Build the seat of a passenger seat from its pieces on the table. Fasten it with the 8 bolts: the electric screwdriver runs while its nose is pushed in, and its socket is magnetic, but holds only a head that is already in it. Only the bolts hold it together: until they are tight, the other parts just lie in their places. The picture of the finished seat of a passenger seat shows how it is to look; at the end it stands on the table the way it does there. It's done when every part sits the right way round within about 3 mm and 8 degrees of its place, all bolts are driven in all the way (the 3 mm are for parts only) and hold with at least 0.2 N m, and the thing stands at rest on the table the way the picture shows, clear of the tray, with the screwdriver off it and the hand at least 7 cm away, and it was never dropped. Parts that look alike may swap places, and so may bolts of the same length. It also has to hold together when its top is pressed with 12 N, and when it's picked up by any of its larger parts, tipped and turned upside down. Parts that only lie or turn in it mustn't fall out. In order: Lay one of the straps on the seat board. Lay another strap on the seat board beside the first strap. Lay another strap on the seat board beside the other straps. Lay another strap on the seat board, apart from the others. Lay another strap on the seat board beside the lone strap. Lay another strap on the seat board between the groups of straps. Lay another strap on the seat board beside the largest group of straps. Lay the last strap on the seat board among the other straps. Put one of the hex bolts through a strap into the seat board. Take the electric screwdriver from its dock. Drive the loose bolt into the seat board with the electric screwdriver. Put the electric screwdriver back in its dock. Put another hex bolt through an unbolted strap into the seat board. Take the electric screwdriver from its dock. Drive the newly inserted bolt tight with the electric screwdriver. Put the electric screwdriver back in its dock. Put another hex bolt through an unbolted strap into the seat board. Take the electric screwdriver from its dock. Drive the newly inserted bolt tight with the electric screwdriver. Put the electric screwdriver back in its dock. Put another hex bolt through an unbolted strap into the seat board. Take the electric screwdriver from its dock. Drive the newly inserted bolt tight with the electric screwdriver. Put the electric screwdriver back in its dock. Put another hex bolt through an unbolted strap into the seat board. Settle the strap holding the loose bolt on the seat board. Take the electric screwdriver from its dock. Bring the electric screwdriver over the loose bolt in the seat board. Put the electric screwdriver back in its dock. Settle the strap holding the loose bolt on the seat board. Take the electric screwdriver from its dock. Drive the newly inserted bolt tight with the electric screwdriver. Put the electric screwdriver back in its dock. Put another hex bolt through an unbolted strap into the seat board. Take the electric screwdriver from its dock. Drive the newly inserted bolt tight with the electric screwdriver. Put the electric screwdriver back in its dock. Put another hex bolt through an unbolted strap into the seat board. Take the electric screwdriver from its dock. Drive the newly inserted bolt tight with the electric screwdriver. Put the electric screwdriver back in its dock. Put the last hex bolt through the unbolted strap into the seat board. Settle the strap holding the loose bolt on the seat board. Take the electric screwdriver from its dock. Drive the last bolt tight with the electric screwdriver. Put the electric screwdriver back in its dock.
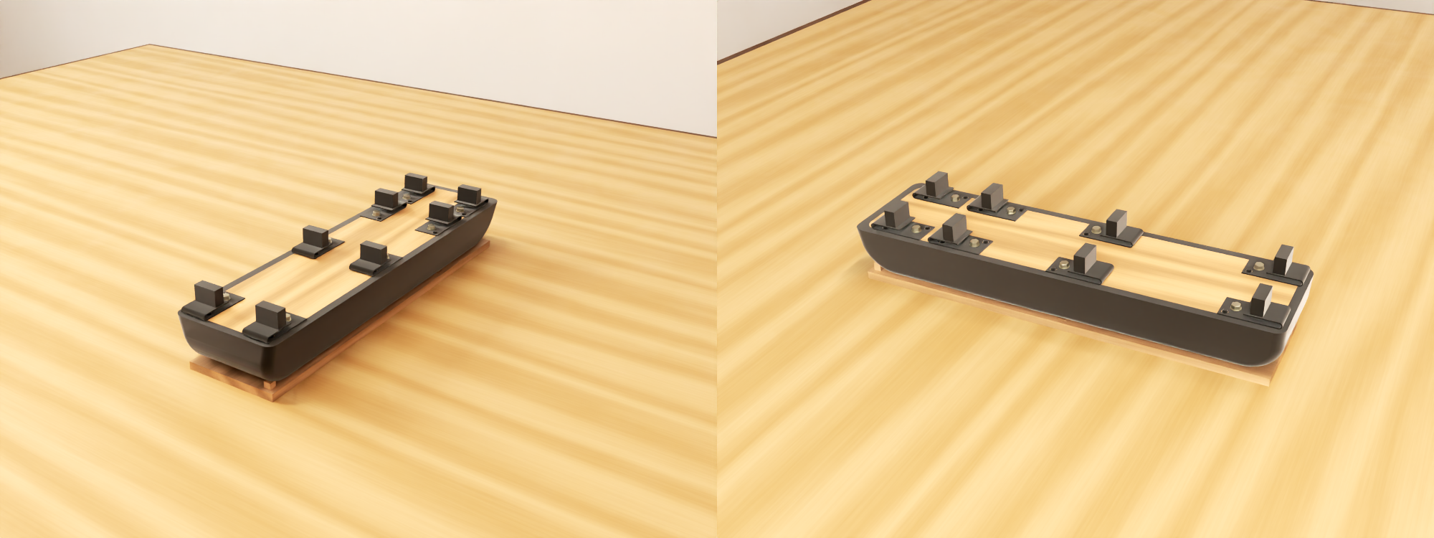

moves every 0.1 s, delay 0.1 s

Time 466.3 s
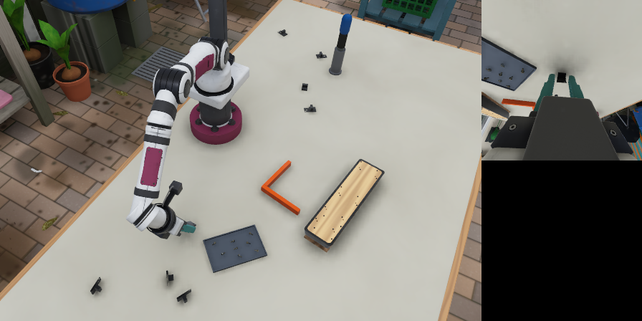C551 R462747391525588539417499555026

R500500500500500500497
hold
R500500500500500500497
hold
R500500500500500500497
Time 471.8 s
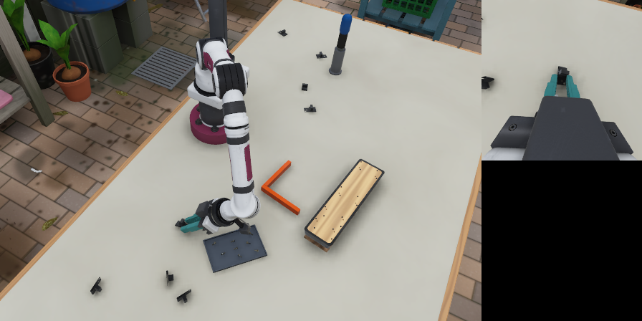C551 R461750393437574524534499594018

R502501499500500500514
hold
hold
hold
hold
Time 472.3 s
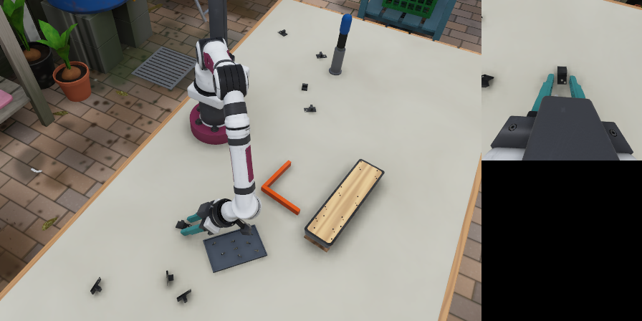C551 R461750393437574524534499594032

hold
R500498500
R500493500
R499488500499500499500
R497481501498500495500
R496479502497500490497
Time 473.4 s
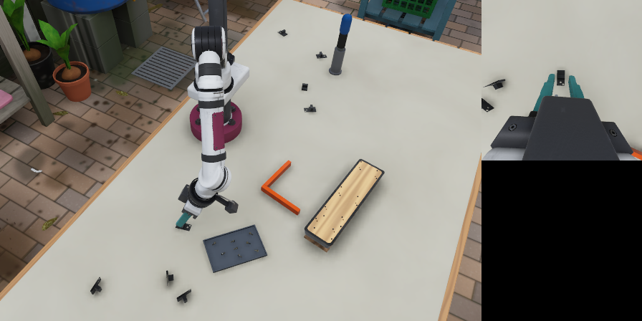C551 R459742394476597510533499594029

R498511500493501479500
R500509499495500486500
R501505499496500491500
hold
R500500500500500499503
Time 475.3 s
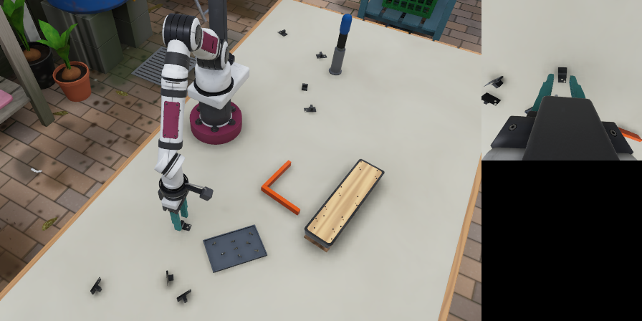C551 R458746394500600501533499594032

hold
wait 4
R500500500500500500503
hold
hold
R500500500500500500497
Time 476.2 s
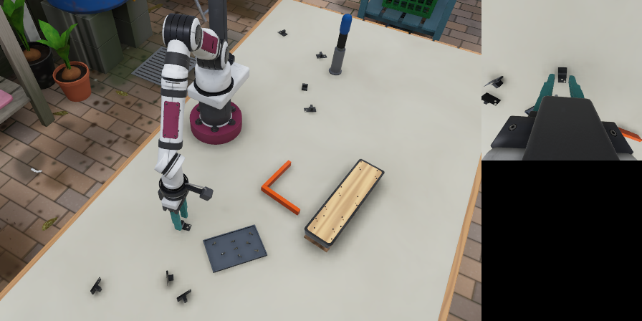C551 R458746394500600501533499594032

hold
hold
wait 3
R500500500500500500503
hold
R500502500500499500500
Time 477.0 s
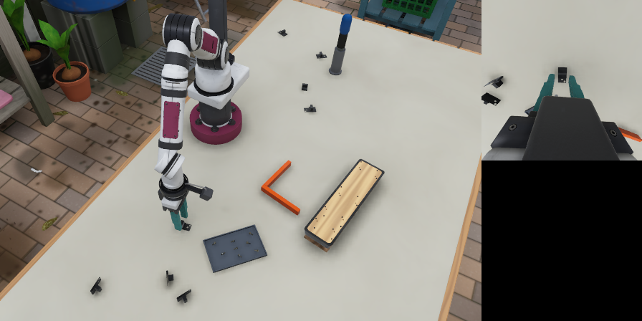C551 R458746394500600501533499594032

R499505500500498500496
R499507501500497500500
R500508501500496500500
R500507501500497500500
R499504500500498500500
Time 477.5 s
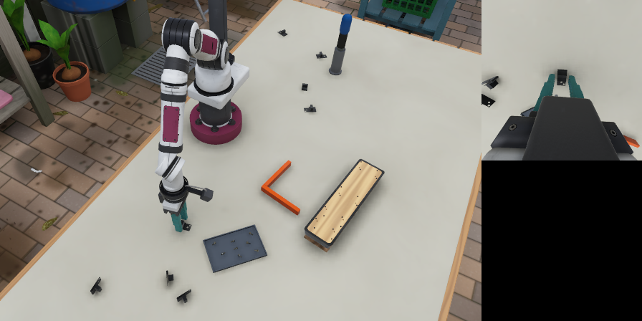C551 R458749394500600501528499596028

hold
hold
R500500500500500500495
hold
R500500500500500500495
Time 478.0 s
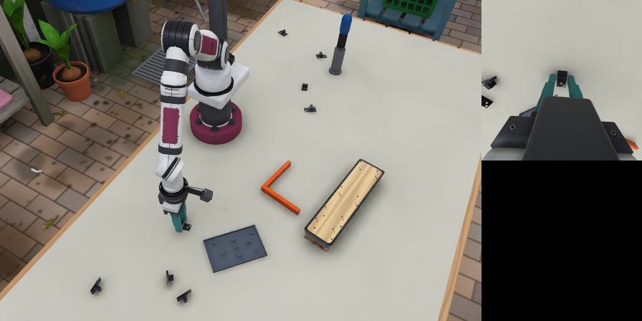C551 R458750394500600501527499596023

R500500500500500500495
R500500500500500500495
R500500500500500500495
hold
R500500500500500500495
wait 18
R501498500
R502494500
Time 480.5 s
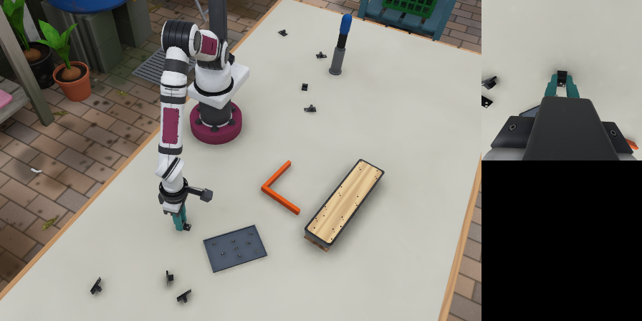C551 R458750394500600501527499596017

R509488500500498500500
R524482498500494500500
R538479497500489500500
R544479497500485499500
R546481496501482499500
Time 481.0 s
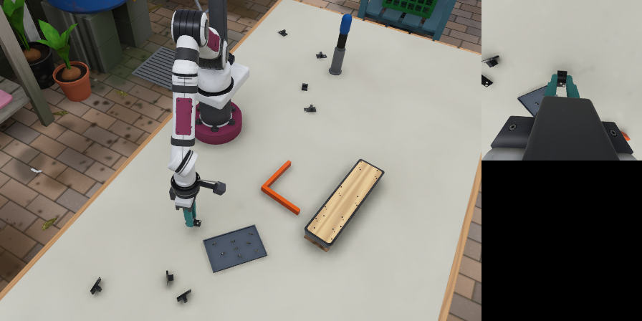C551 R473740393499600500512500599017

R547484496501481499500
R548486497500480499500
R550487497500479499500
R550488496501479499500
R549490496501479498500
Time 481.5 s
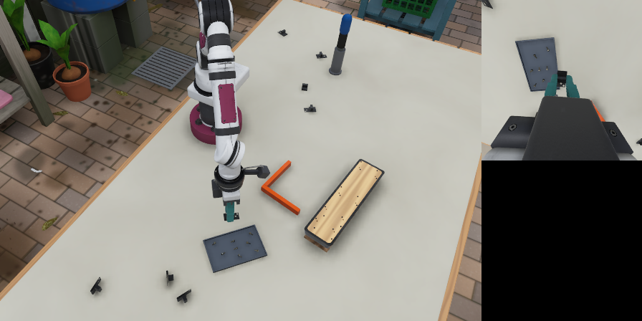C551 R499732390498600501475499597017

R549490497500479498500
R549491499500479499500
R550493499500479499500
R551495497500479499500
R549497496500480499500
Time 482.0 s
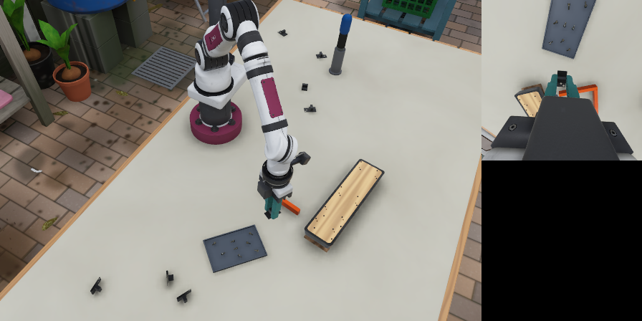C551 R526727389498600500440498580017

R548501496500482499500
R543505497500485499500
R531510498500491499500
R518513498500496498500
R509511499
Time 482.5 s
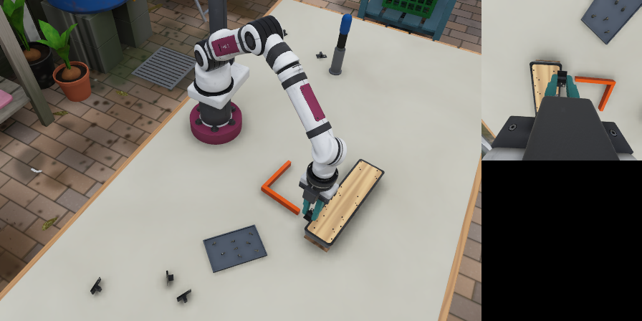C551 R545731387498600501423498564017

R503507499
hold
R500501500
hold
hold
hold
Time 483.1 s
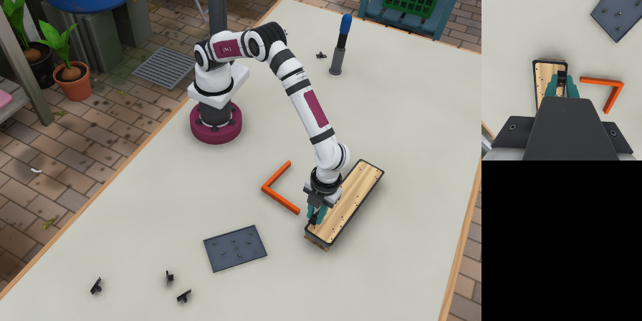C551 R545733387499600500423499564017

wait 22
R500501500
R500504500
R501507500
R501510501
R501511501
R501508500
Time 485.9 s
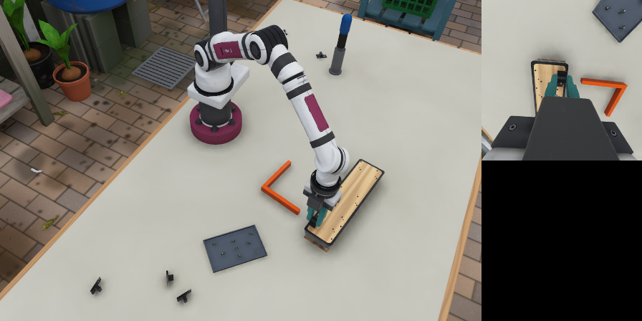C551 R546737387499600500423499564017

R501504500
R500502500
R500502499
R500502499
R500502500
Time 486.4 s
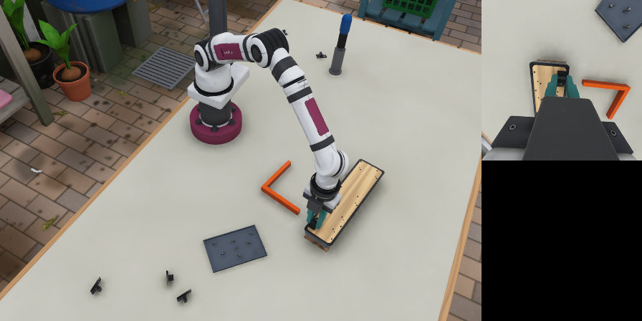C551 R546739387499600500423499564017

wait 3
R499502501
R499502500
R498502500500500501500
R499502499
hold
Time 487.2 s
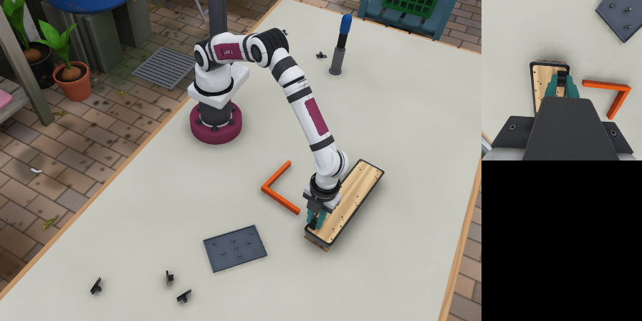C551 R546739387499600500423499564017

R500502499
R501502499
hold
hold
hold
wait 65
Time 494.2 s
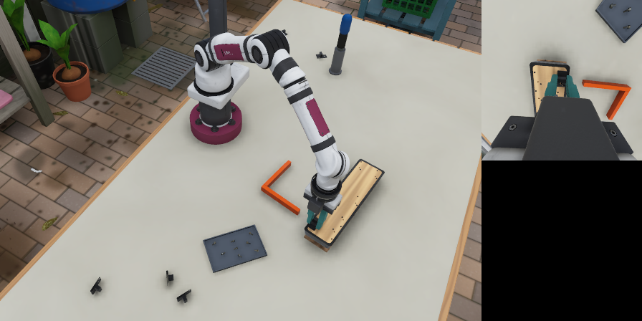C551 R546739387498600500423498564017

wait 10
R500501499
R499501499500500500515
R499500499500500500510
R499500499499500500500
hold
hold
hold
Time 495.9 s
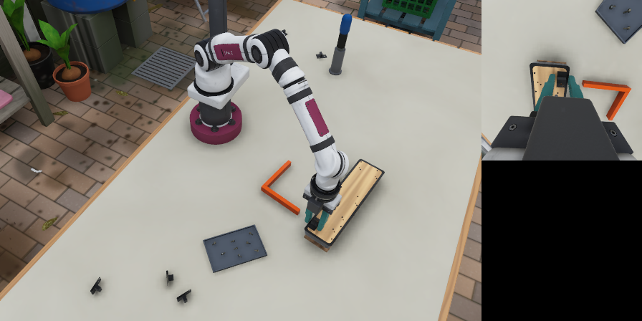C551 R546739387498600500423499564027

R500499500
R500492500
R497485498500501500500
R484483490500507500500
R471486482500515499500
R461491477499523499500
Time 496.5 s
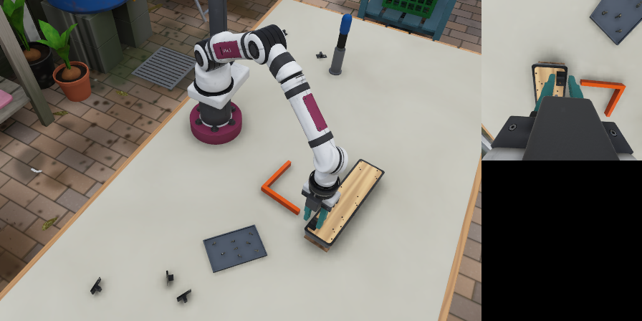C551 R541733384499600500428499570027

R455497475498529500519
R453499475498532499500
R453500475498533499500
R454501476498534499500
R455501475498534499500
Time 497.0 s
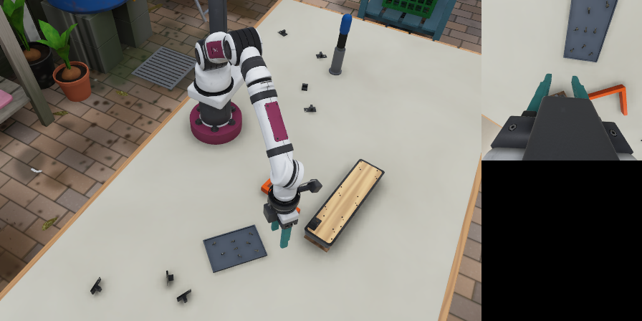C551 R517731371501600497477503597046

R455504474498534499500
R455507472498534499500
R456509472498534499500
R456509473498534499500
R455508473497533500500
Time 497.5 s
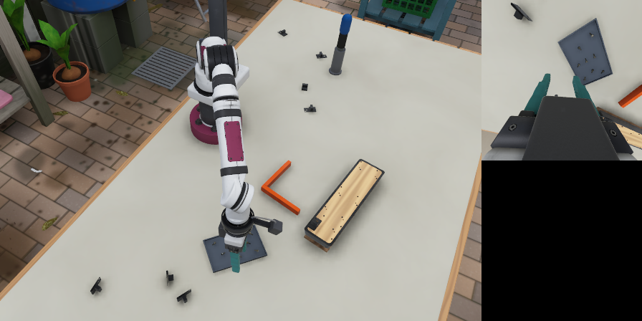C551 R492734357502600495541504591046

R455508473497531500500
R457511474498529499500
R460514477498525499500
R469515482498516500500
R478515487498508500500
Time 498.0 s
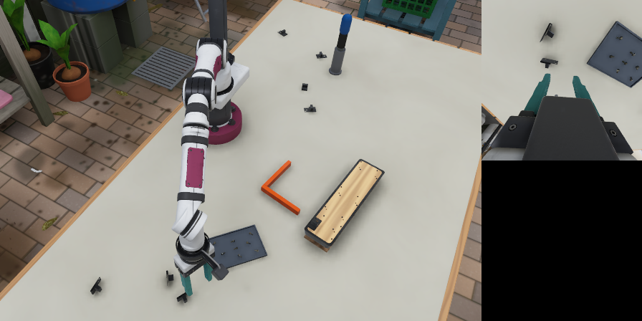C551 R469740344500600492581505558046

R487512492
R495508496499501501500
R499505498
hold
R500500500
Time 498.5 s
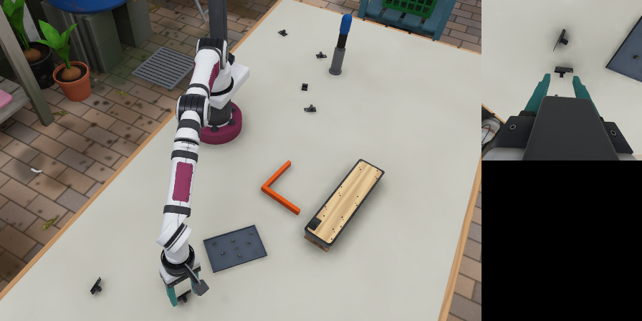C551 R465745342499600491584506554046

hold
R500500500
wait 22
R500500500500500500497
R500503500
R500507500
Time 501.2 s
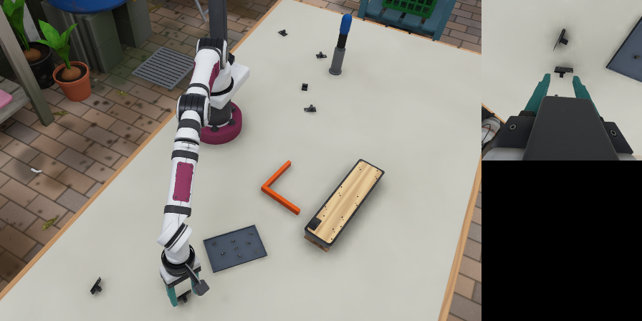C551 R465745342499600491584506554043

R500511500500500500497
R500512499
R500509499500500500497
R500505499
R500502499499500500497
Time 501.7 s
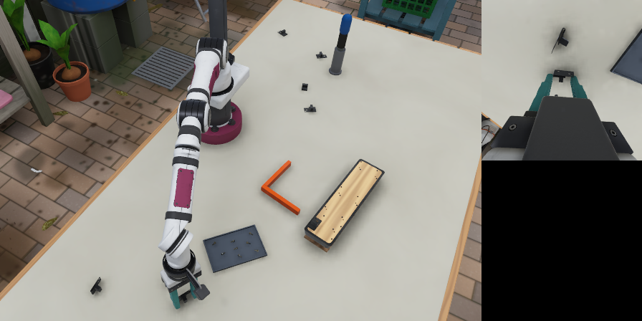C551 R465750341499600491584506554037

hold
R500500500500500500497
hold
R500500500500500500497
hold
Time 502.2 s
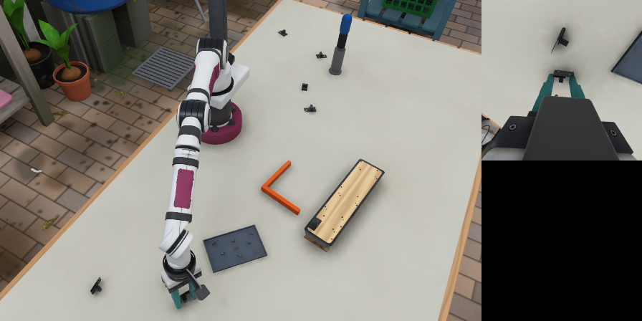C551 R465750341499600490584506554028

R500499500500500500497
hold
R500500500500500500497
hold
R500500500500500500497
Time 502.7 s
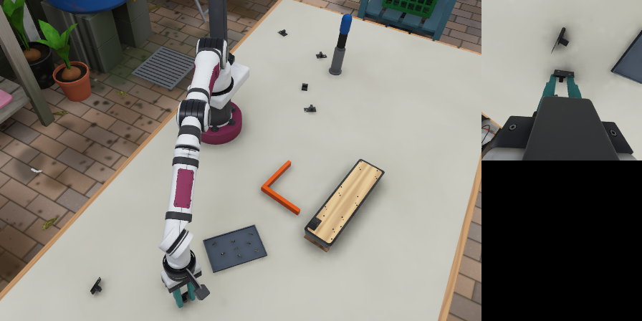C551 R465750341499600490584506554022

hold
R500500500500500500497
hold
R500500500500500500497
hold
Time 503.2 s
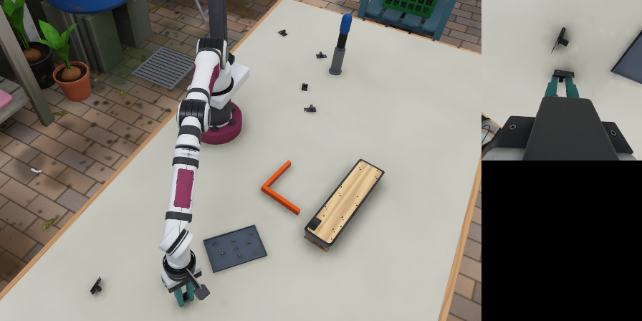C551 R465750341499600490584506554013

R500500500500500500497
hold
R500500500500500500497
hold
hold
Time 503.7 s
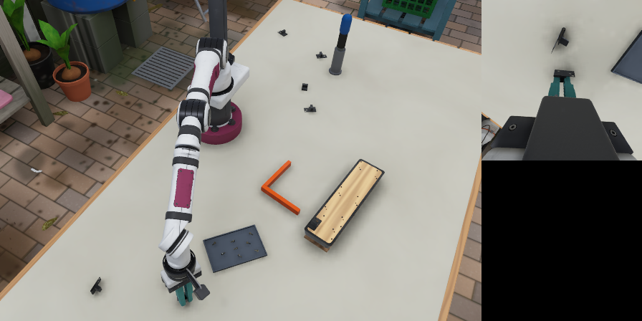C551 R465750341499600490584506554007

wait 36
R500496499
R500490499
R499481504500496500500
R497473514501489500500
R496474523502478500500
R496482529503466501500
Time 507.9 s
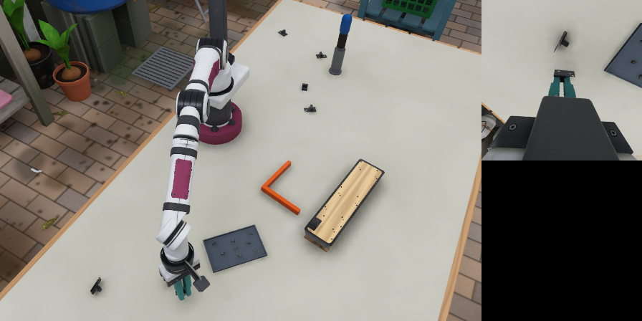C551 R464741345500600491577506564007

R495490533503458501500
R495495534502453500500
R495499534502451499500
R496502535502451499500
R496509536501452499500
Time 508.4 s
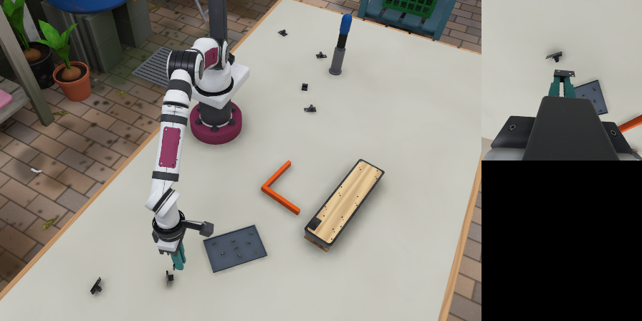C551 R461737363506600495504505600007

R495517537500455498500
R496522531501466498500
R497524519501481499500
R499520510501492500500
R500513504
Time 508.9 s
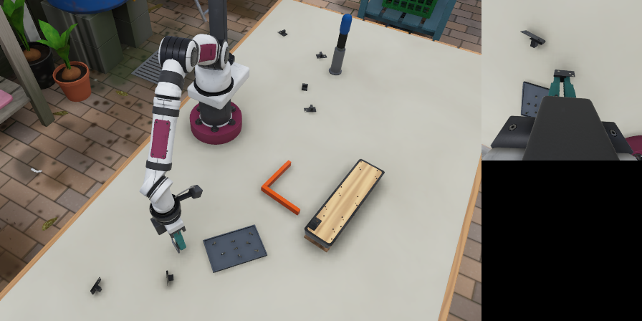C551 R459748378510600499446506584007

R500507501
hold
hold
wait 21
R500500500500500500515
hold
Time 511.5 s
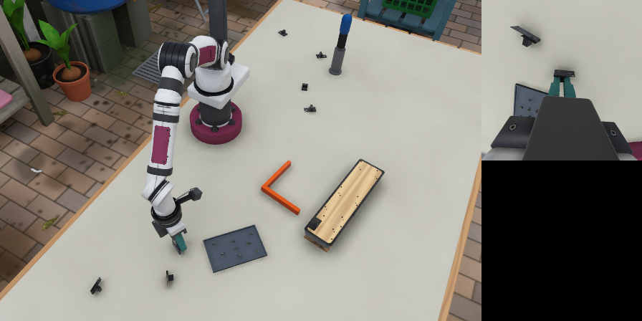C551 R459750378510600499446506584007

hold
hold
R500499500
R500493500
R500486501499500501500
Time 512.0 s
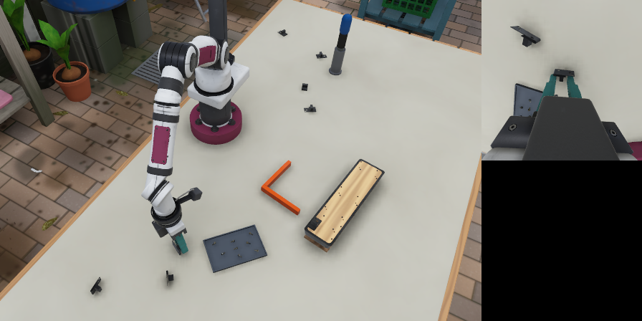C551 R459749378510600499446506584022

R502476502496500506500
R504471503494500512500
R505478503493500517500
R505489503491501519524
R504496503491501517500
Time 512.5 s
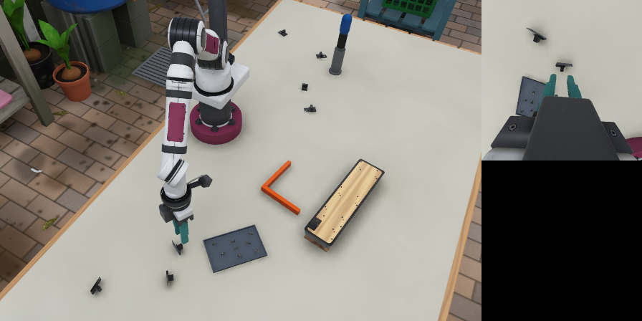C551 R461738379489599489445503584022

R504499502492500515500
R503503501493500514500
R502507500494500512500
R499512499495501509500
R497515498496501506500
